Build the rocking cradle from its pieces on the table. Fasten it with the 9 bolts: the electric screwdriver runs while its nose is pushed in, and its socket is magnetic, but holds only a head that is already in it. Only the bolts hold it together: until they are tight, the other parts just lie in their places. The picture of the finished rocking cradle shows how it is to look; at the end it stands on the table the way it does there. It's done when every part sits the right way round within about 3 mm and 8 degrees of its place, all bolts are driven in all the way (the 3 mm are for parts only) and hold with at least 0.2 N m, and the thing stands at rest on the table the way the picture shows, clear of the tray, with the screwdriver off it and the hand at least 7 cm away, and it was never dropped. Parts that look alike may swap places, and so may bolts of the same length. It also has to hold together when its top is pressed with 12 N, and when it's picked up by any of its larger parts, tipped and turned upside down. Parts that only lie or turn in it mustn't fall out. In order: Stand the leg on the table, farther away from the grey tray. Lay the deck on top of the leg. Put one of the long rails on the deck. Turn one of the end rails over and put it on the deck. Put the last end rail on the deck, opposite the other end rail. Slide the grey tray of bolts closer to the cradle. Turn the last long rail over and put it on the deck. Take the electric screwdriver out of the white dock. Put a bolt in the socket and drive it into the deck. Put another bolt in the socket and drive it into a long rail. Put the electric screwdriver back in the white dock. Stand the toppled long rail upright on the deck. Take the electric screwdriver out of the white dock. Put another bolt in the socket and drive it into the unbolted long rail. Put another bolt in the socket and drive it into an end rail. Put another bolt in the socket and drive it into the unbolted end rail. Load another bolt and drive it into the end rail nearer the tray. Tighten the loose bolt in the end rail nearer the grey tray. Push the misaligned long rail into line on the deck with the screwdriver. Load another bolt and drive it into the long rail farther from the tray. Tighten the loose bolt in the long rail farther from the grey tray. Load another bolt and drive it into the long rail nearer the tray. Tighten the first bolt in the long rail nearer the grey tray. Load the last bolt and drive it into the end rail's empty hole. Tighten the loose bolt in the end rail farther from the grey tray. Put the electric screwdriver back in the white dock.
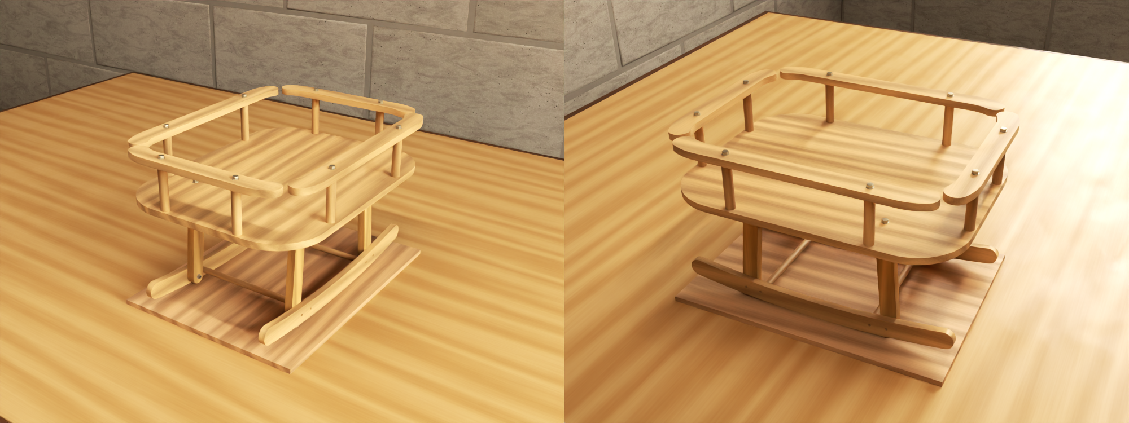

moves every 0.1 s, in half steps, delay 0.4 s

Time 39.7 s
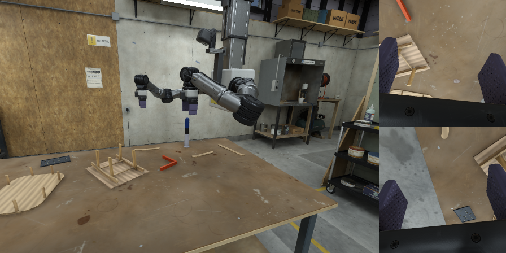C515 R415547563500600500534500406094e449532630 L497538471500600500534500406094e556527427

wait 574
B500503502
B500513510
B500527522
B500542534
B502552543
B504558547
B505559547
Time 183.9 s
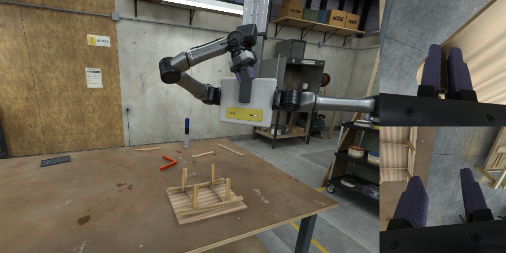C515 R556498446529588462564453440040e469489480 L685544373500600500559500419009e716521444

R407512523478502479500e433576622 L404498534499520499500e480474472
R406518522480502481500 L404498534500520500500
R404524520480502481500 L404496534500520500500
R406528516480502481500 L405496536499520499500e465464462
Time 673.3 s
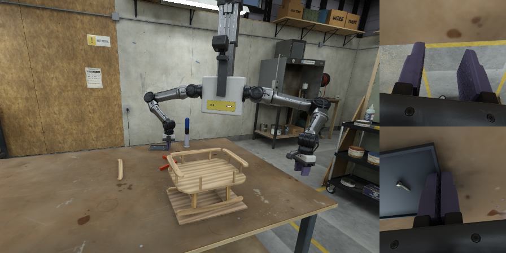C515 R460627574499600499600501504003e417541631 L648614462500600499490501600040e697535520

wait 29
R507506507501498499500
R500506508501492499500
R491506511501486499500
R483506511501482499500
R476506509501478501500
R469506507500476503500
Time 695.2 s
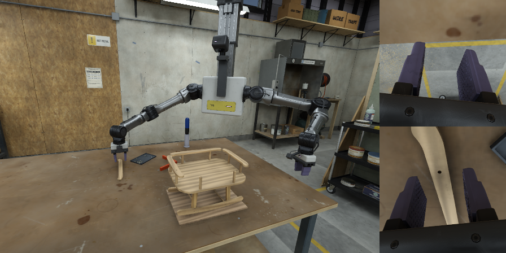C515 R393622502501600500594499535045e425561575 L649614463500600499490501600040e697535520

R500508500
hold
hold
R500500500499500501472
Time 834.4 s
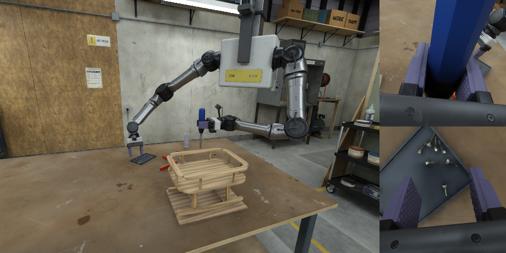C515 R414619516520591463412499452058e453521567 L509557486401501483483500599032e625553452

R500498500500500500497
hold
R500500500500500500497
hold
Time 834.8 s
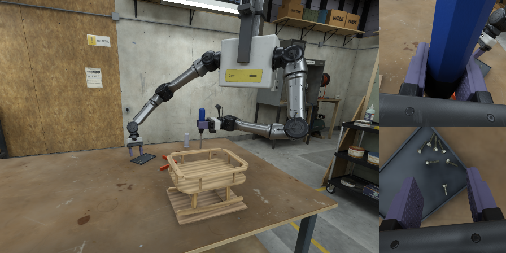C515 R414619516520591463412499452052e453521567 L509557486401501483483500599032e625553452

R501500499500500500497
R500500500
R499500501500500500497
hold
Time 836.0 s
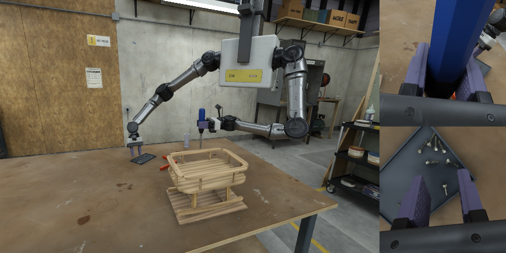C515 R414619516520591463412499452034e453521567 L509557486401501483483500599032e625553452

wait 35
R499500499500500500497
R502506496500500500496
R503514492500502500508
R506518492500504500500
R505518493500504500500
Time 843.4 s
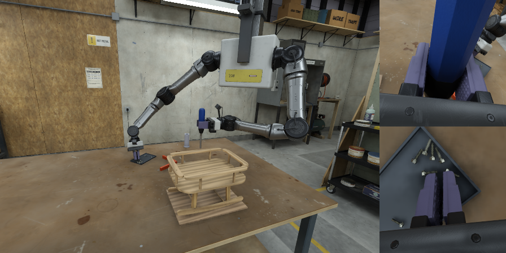C515 R415625514519591463411500454006e456527561 L509557486401501483483500599032e625553452

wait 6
R506500497500506500500
R513500496500512500500
R519498497500516500500
R521498499500518500500
R520498501500518500500
R515498502500518500500
R513500502497516500500
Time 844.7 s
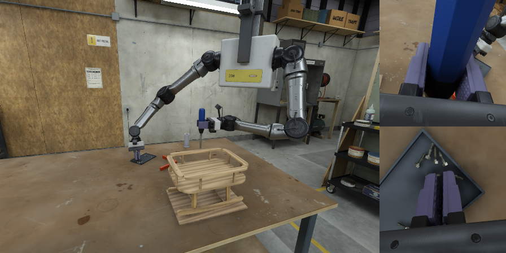C515 R416625514516591462409500460006e456526564 L509557486401501483483500599032e625553452

R510502505497510500508
R506502503500506500500
hold
hold
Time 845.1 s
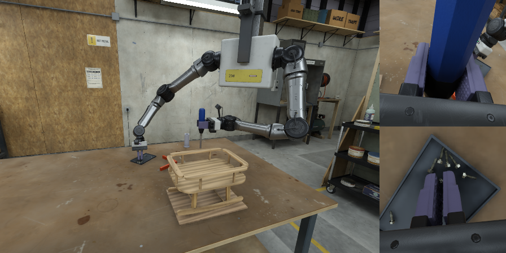C515 R420625514511591460404499472006e455523570 L509557486401501483483500599032e625553452

hold
hold
R501496499500500500508
R501482499
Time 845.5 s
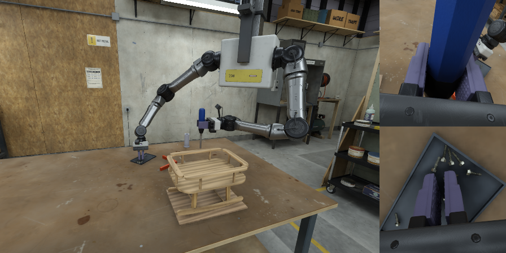C515 R421625514509591459403499476013e455522572 L509557486401501483483500599032e625553452

R501472501504498502500
R498478507513498502500
R497490511521500505500
R498500513528500507500
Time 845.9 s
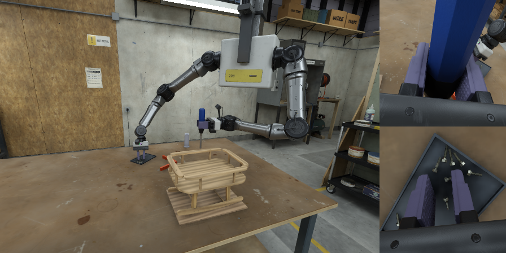C515 R422625514509591459403499476022e454522572 L509557486401501483483500599032e625553452

R498502515531500507500
R496500517531500507500
R495498518531500507500
R495500518531500507500
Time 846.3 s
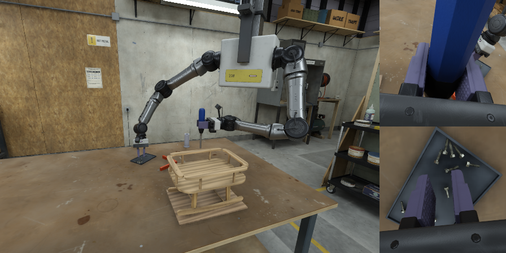C515 R421621516508594467403499475022e451516573 L509557486401501483483500599032e625553452

R495500515528500507500
R497500511522500507500
R497498506515500505500
hold
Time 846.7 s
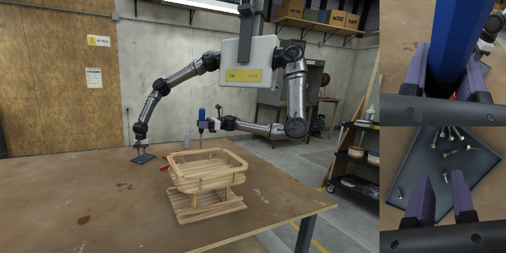C515 R421621520502600492403500475022e448513569 L509557486401501483483500599032e625553452

R500500500
hold
hold
hold
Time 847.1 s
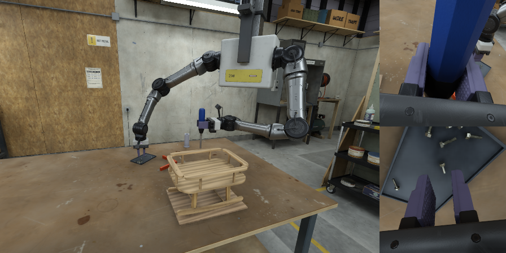C515 R420621522498600507403499475022e447513565 L509557486401501483483500599032e625553452

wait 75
R500500500500500500497
R497506503500498500496
R494516508500496500508
R493522510500496500500
R493522510500496500500
R496518504500498500497
R499514501
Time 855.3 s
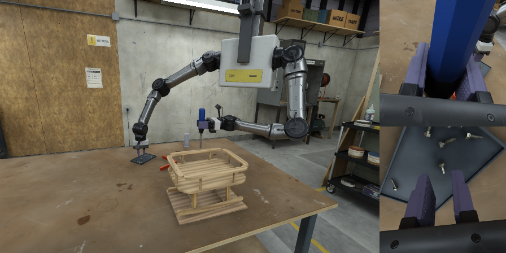C515 R420621522498600507403500475022e447513565 L509557486401501483483500599032e625553452

R499510501
hold
R504504502500500500497
hold
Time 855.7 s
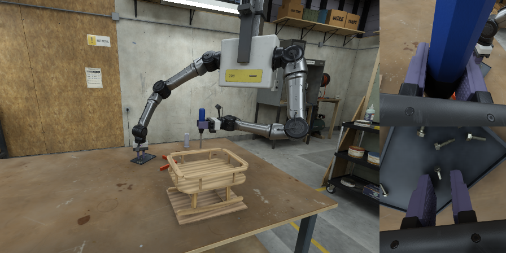C515 R419626524498600507404500472020e449516563 L509557486401501483483500599032e625553452

R500502500500500500497
hold
R499502499500500500497
hold
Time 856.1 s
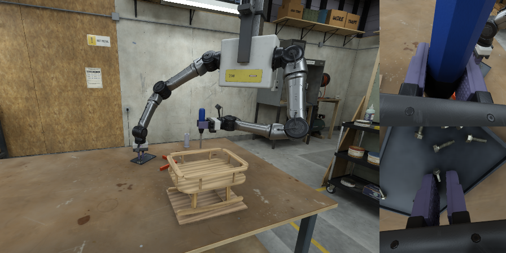C515 R418627524498600506404499473012e450517562 L509557486401501483483500599032e625553452

R500502500
R500502500501500501497
hold
hold
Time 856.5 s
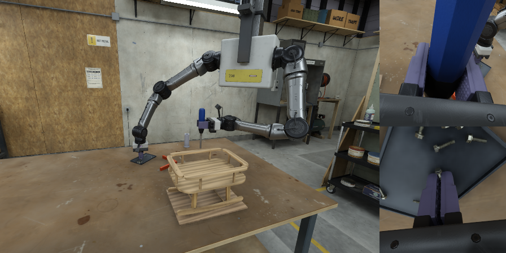C515 R418627524498600506404500473003e450517562 L509557486401501483483500599032e625553452

hold
R500502500500500500500
hold
hold
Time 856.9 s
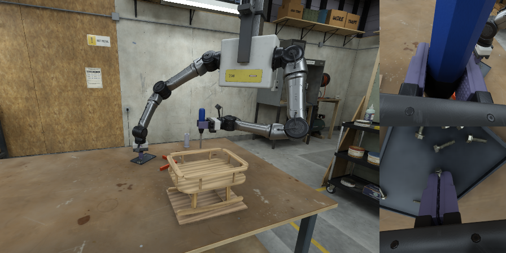C515 R418627524497600507404499472001e450517562 L509557486401501483483500599032e625553452

hold
hold
hold
R500502500500500500508
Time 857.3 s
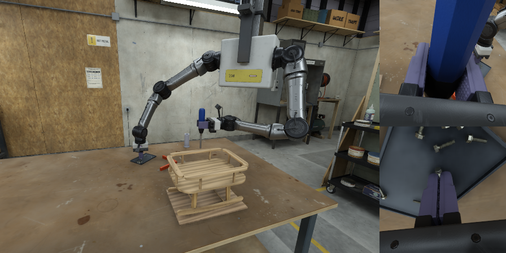C515 R418627524498600507404499472001e450517562 L509557486401501483483500599032e625553452

hold
hold
hold
hold
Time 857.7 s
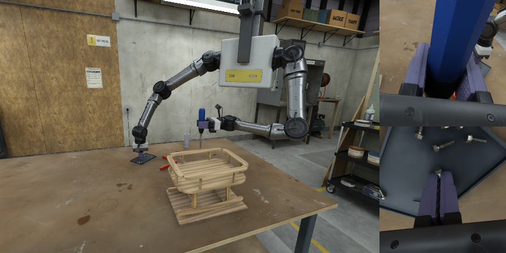C515 R418627524498600507404499472002e450517562 L509557486401501483483500599032e625553452

R500502500500500500508
hold
hold
hold
hold
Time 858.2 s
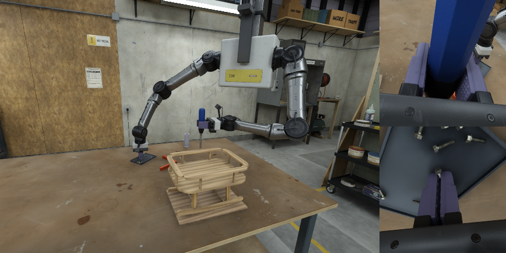C515 R418627524498600506404499472002e450517562 L509557486401501483483500599032e625553452

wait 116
R501494499 L499492499500498500500
R501476499 L494478497500496500500
R504458496497498497500e479462522 L483462494500490500500
R510444493488496492500 L471446486500486500500
R527440486477496486500 L461436481500482500500
R555442474467494479500 L456436478500480500500
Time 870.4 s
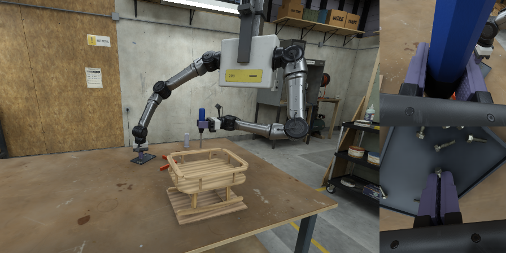C515 R419626524498600506404499472002e450517563 L509556486402501482482500598032e625553452

R574448462461492476500 L451440477500478500500
R581456455460492477500 L449444474500478500500
R583462451461492479500 L453458475500478500500
R584466450461492479500 L464480479500480500500
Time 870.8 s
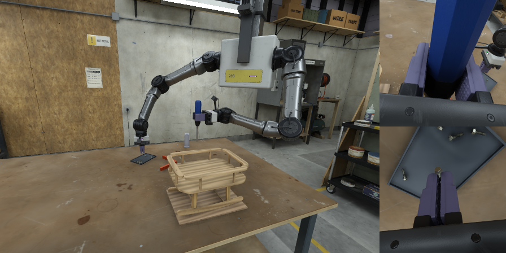C515 R423614522504600495405502470002e446508570 L502544483404501471471500596032e617553453

R586466448460492480500 L477498486500484500500
R587468447461494481500
R587470447461494481500
R590470450461494481500
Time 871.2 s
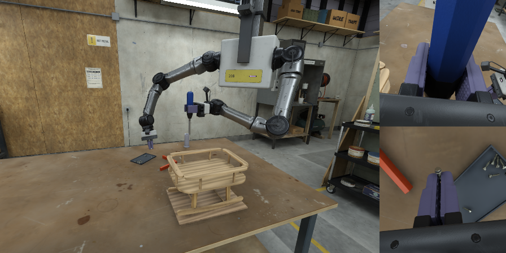C515 R440605512521592468408508462002e446503580 L492534478410501456456501590032e604552458

R590468453462494483500
R587466455462496486500
R585464454461496484500
R583462454461496484500
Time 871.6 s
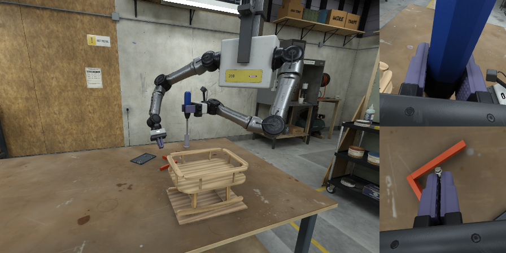C515 R459598501535576445411509455002e448506584 L490535477413501452452501587032e600552461

R578458452461496484500
R570454449461498484500
R556454454465498486500
R538458468474498489500
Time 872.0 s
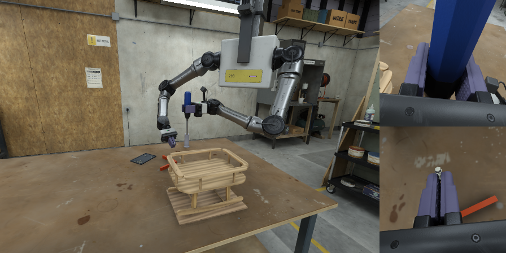C515 R478591491545553428414505450002e455515589 L490535477412501452452501588032e600552460

R522470480483500494500
R509486492
hold
hold
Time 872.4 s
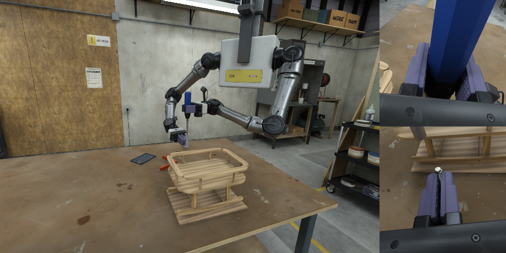C515 R492581481551528418415501447002e466529591 L490535477412501452452501588032e600552460

hold
hold
R500498500
hold
hold
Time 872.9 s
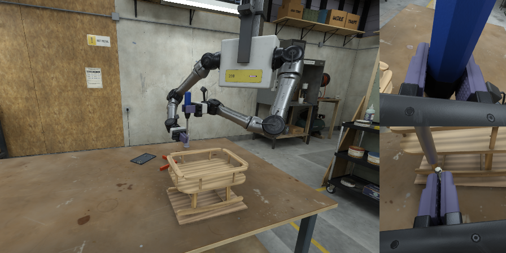C515 R494579480551523417415500448002e469532591 L490535477412501452452501588032e600552461

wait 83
R501496499497500500500e513508502
R506490497496500498500
R507488499e514508506
R503488500499500499500
R499488501
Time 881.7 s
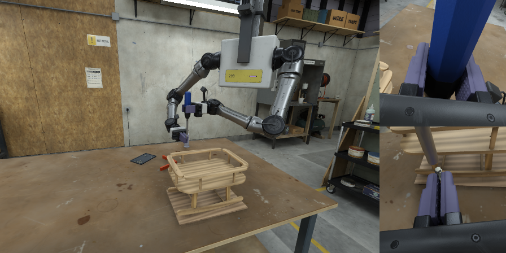C515 R494578480551523417415500448002e469531591 L490535477412501452452501588032e600552461

R499486501
R500484500
R500484500
R500488500497498500508
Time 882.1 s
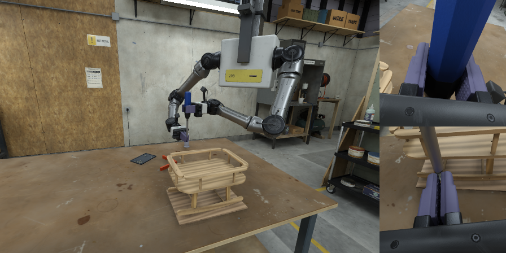C515 R495577480551521417415500448002e472533592 L490535477412501452452501588032e600552461

R500492500
R500494497490500493500
R502494496481500488500
R504494496475500485500e564550501
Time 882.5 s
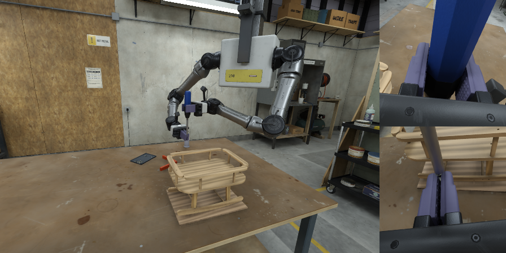C515 R495574480551521417415500448002e471531593 L490534477412501452452500588032e600552461

R504494496475500485500e570552496
R503496497483500491500
hold
R499502501
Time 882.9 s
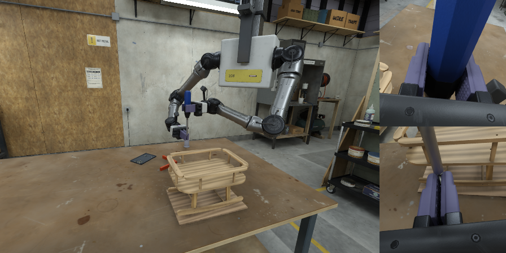C515 R494574479552514416415500447003e475535593 L490534477413501452452501587031e600551460

R501506501
R503504500
hold
hold
